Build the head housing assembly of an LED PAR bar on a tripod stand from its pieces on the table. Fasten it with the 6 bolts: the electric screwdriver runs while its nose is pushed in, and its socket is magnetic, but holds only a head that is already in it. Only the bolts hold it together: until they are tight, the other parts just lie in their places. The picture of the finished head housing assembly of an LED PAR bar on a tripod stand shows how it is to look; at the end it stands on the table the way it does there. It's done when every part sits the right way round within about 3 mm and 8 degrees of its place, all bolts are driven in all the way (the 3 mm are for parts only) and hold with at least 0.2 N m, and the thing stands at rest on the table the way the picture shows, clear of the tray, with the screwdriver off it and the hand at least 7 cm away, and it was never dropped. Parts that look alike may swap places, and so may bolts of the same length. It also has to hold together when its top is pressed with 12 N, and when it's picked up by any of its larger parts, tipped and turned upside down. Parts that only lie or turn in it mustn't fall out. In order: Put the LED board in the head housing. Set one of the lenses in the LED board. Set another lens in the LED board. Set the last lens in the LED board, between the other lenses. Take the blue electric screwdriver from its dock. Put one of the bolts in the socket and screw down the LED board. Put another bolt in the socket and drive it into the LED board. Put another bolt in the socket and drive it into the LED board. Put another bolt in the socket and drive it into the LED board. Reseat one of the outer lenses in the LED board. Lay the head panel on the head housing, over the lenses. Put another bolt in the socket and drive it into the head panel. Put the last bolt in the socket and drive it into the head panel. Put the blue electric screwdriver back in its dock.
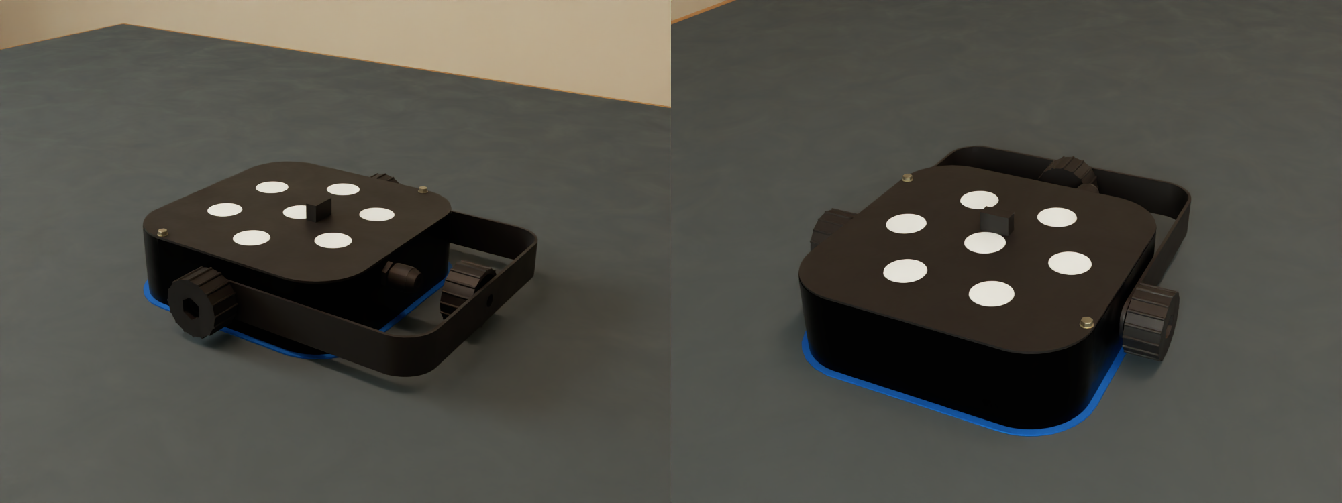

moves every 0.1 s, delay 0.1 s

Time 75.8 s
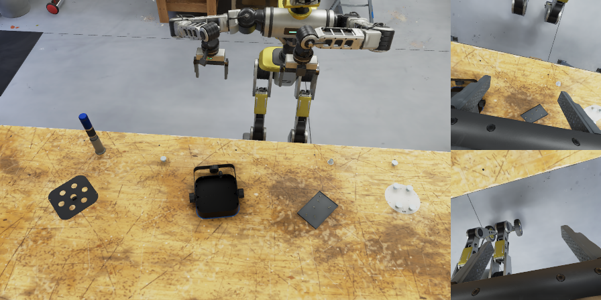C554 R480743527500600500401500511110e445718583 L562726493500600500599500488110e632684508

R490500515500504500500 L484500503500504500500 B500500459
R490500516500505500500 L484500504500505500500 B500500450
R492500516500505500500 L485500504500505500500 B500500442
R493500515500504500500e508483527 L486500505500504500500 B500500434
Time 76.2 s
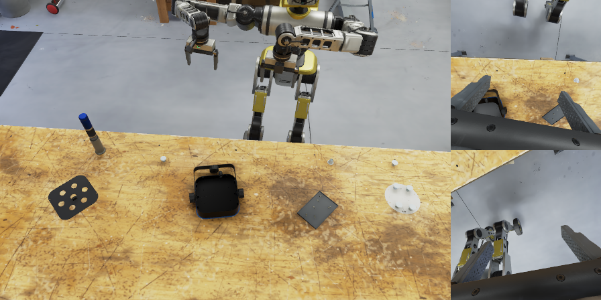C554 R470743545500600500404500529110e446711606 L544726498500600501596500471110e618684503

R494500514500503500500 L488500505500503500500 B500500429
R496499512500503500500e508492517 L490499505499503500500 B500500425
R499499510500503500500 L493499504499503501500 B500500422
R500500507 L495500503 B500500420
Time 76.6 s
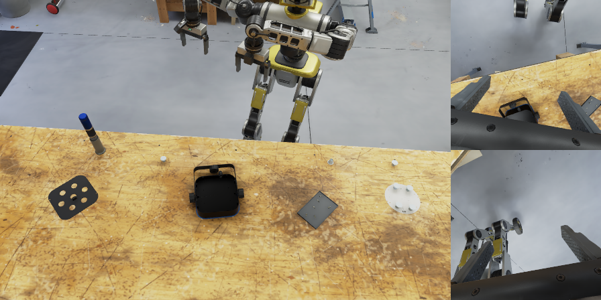C554 R460743579500600500417500556110e461704650 L517726511500600500582500443110e587684498

R499500504500501500500e503501504 L497501502500501500500 B500500421
L499500501 B500500423
R500500499500500500500 L501500499 B500500427
R500500495500499500500 L503499497500499500500 B500500432
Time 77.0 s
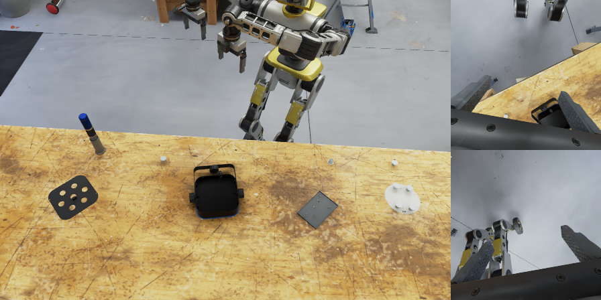C554 R460743605500600500431500573110e474704670 L501726526500600500568500427110e569684498

R499500492500498500500 L505500495501498500500 B500500438
R498500490500497500500 L505500493501497500500 B500500445
R498500489501497500500 L506501491500497500500 B500500454
R497500486500497500500 L507500489500496500500e509496491 B500500464
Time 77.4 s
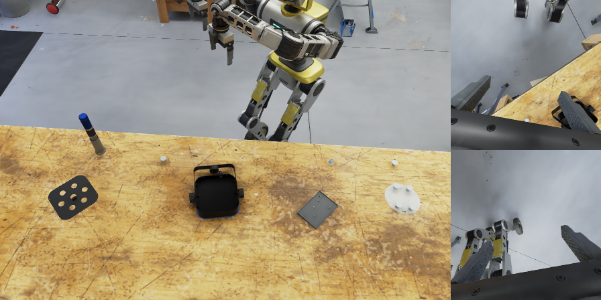C554 R464743623500600500444500583110e488708688 L491726539500600500556500417110e550685499

R496500483500496500500 L508500487500496500500 B500500475
R496500482500495500500 L509500486500495500500 B500500486
R495500482500495500500 L509501486500495500500 B502500493
R496500486 L506500490 B512500487
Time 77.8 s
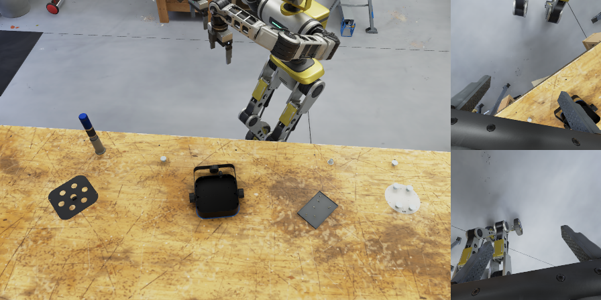C554 R463743622500600499443500582110e486713687 L492726538500600500557500418110e549684497

R499500498500500500500 L500500499500500500500 B527499471
R502501512500503500500 L492501509500503499500 B541498455
R506502520500505500500 L489501516500505499500 B551498444
R509501519500505500500 L492500516500506500500 B557497438
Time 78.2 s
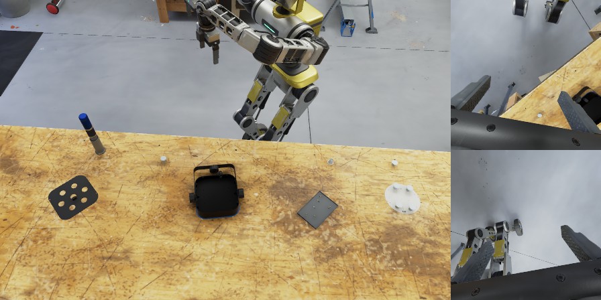C554 R456743629499600500456500590110e487711691 L471726542501600500544500410110e523684493

R507500513500504499500 L495500511500504500500 B558497437
R503500507500502499500 L497501506500502500500 B553497442
R499500500500500500500 L500500500500500500500 B543498452
R495499493500498500500 L504499493500498501500 B530499466
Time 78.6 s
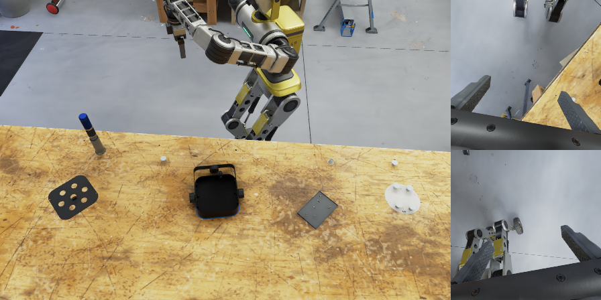C554 R446743640500600500475500597110e492707694 L443726552501600500524500403110e486684495

R490499486500495500500 L505499486500495501500 B514499483
R487499480500493500500 L505499480500493501500 B503499499
R486499478500494501500 L507499478500493500500 B501500510
R487500479501494501500e465522483 L507500479500494500500e510498481 B504501519
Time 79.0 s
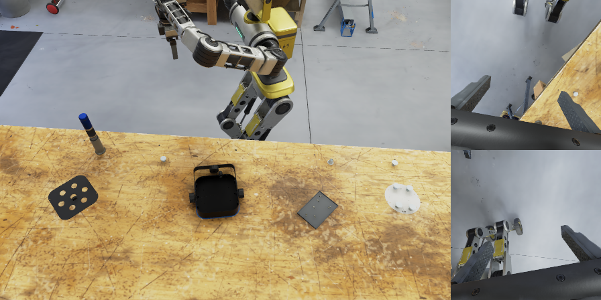C554 R440743635500600499470501596110e480714691 L441726547500600500529500404110e482684490

R489501481501495500500e475508486 L504501482500495500500 B507500527
R492500484500496500500e483501489 L504500485500496500500 B510500535
R493500487500496500500e487499491 L505500488500496499500 B512500542
R493501487500496500500 L505501488500496499500 B514501549
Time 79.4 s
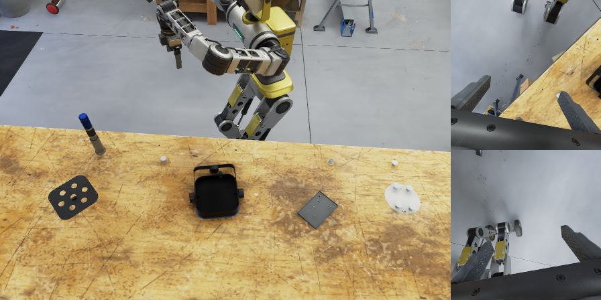C554 R426743614500600500453500588110e452719674 L444726528500600500547500412110e493683475

R495501486500496500500e489500490 L505501489500497500500 B515501556
R496500487500497500500 L506500490500497500500e508503493 B517501563
R497499488500497500500e491498491 L506499491500497500500 B518501568
R498500490500497500500 L505499492500497500500 B519501572
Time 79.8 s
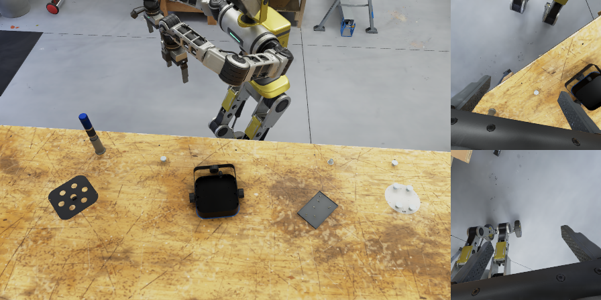C554 R414743588500600500436500577110e431720655 L450727507500600500563500423110e504683466

R499499491 L505499494500498500500 B520501576
R499500492500498500500 L505500495500498500500 B521502579
R499500493 L504500496 B522502581
R501500494 L504500497500499500500 B522502582
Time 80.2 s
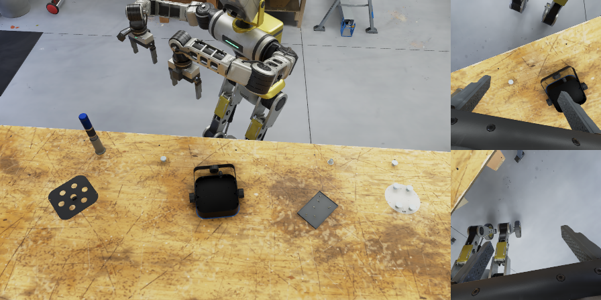C554 R406743547500600500416500555110e400720611 L464726480500600500583500445110e530684454

R501500497 L503500499500499500500 B522502582
R500500499499499500500 B521502582
R500500500 B521501580
R500500502500500500500 L498500501 B521501577
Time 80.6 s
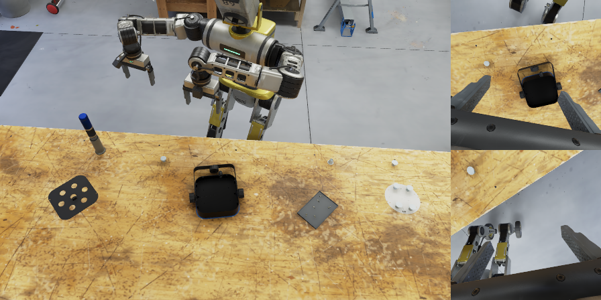C554 R408743514500600500406500535110e389720581 L479726462500600500594500465110e547684451

R499500504500501500500 L496500501500501500500 B520501574
R498500505 L496500501 B518501570
R498499506500502500500 L496499502500502500500 B517501565
R497499508 L494499502 B516501559
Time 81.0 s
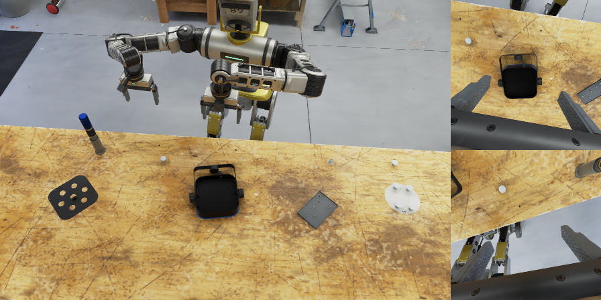C554 R416743482500600500401500513110e383720538 L498726447500600500599500487110e568684453

R495500508500503500500 L492500501500503500500 B514501552
R494500509500503500500 L491501502500503500500 B512501545
R493500511500503500500 L490500502500503500500 B510500538
R492500511500503500500e498502514 L488500501500503500500 B508500530
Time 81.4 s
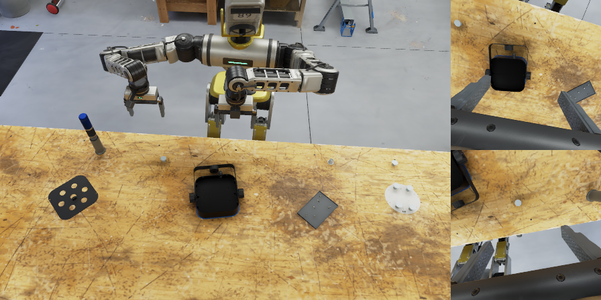C554 R423743468500600500400500503110e383719520 L507726441500600500600500497110e577684456

R491500511500504500500 L487500501500503500500 B506500522
R490500512500504500500e497501516 L487500501500504500500 B503500513
R491500512500503500500 L488500502500504500500
R491500512500503500500e498500516 L487499502500504500500
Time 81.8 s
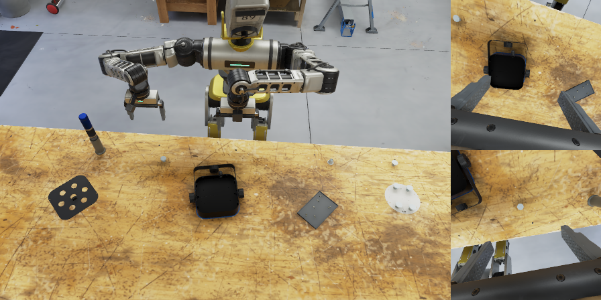C554 R422743467500600500400500504110e383719519 L506726439500600501600500496110e575685457

R493500509500503500500 L490499501e491496500
R496500505e499500508 L495500500500501500500
hold
L500501500
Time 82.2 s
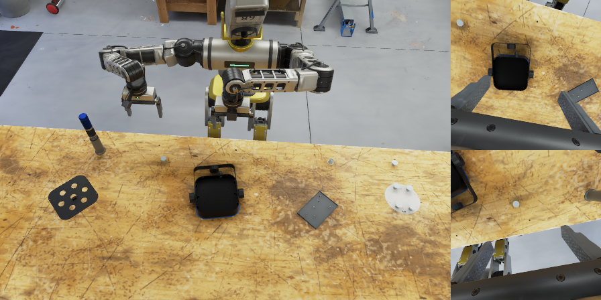C554 R420743470500600500400500506110e382718523 L503726440500600501600500493110e572684457

L499500500
R499500501
L499500500
hold
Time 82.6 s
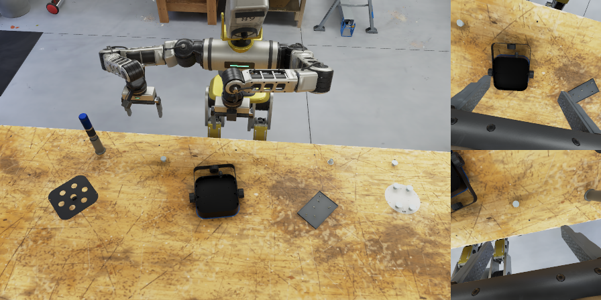C554 R419743470500600500400500506110e382719523 L503726440500600501600500494110e572684457

L500500500
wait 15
L500500498499500500500
L499500495498501501500
L498501490495502503500
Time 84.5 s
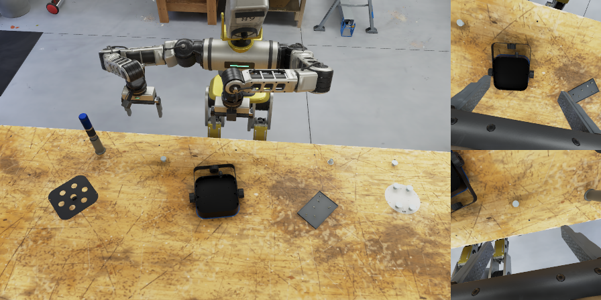C554 R419743470500600500400500506110e382719523 L503726439500600500600500494110e572684457

L498501485492503504500
L497500480490505505500
L497498475488507506500e509499501
L496497470485508506500
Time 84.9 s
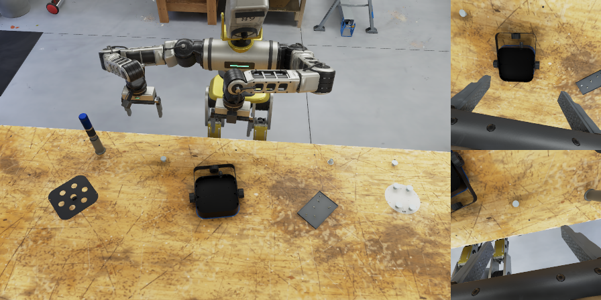C554 R419743470500600500400500506110e382719523 L502726433494599490599505488110e574685457

L496494466481509506500
L496490462479511506500e514500503
L497485460476514506500
L497480459473516505500
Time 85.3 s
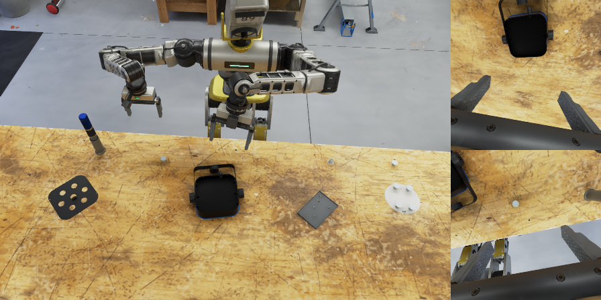C554 R419743470500600500400500506110e382719523 L500724419482592466596508472110e578685457

L497475460470517503500e518500504
L498470462467518500500
L498466467465520498500
L498463473463522496500e521503505
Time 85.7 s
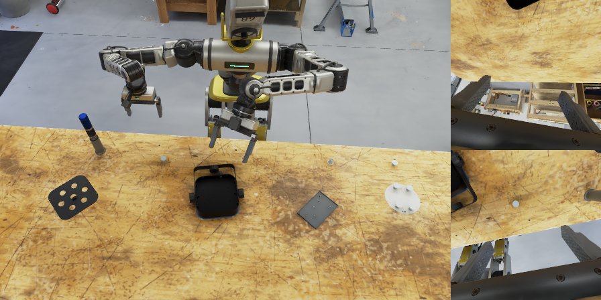C554 R419743470500600500400500506110e382719523 L499713401466569436585494448110e585685459

L497461480461523493500
L496461489459523490500
L496465499459523488500e521506506
L496469508458523486500
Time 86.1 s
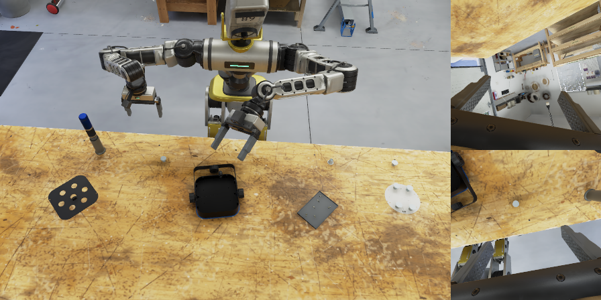C554 R419743470500600500400500506110e382719523 L498697392446532422561451438110e594687461

L495475518458524484500
L495486527458524481500e521509508
L496496535458524480500
L497507541458524478500
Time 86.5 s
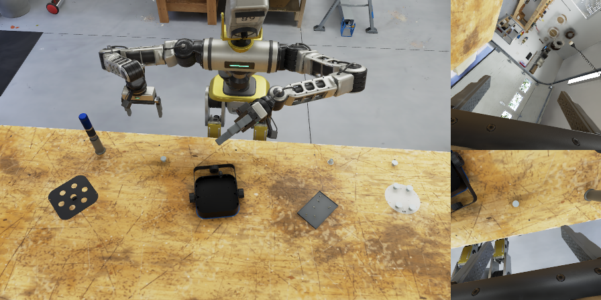C554 R419743470500600500400500506110e382719523 L496687399424502435525409468110e603690464

L500520544459525477500
L504531546460525476500
L509541546462525474500e519510511
L515550545463525473500
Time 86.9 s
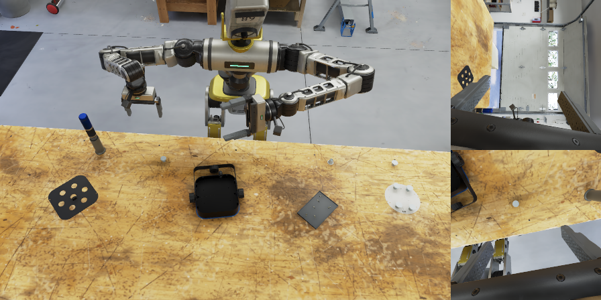C554 R419743470500600500400500506110e382719523 L496694418406502467489404526110e612695469

L522558541466525473500
L529562537468526473500
L535563532470525472500e515509512
Re500501499 L541563526473524472500
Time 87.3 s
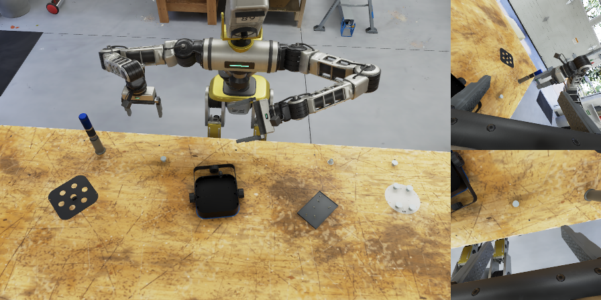C554 R419743470500600500400500506110e382718523 L505718436405531496477440577110e620699474

L546561521476523472500
L549557517479523472500e511508512
L552550513482522473500
L553545509485520474500
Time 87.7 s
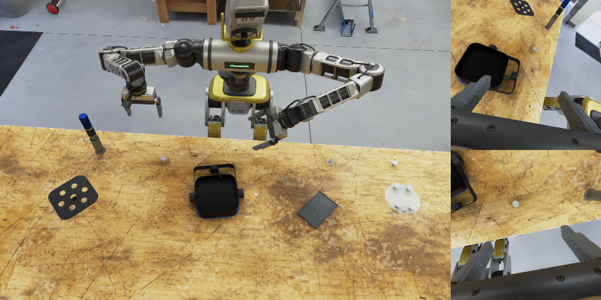C554 R419743470500600500400500506110e382719523 L527747447431572508495485599110e627704481

L553538506487518475500e509507510
L551532503489516476500
L548527502491514478500
L544521501492512480500
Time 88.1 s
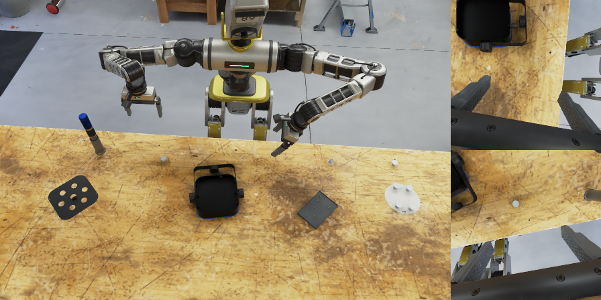C554 R419743470500600500400500506110e382718523 L550763450463593507519501598110e631706486

L540515501494511482500
L535511500496509484500
L530508500497507487500
L524506500497505489500
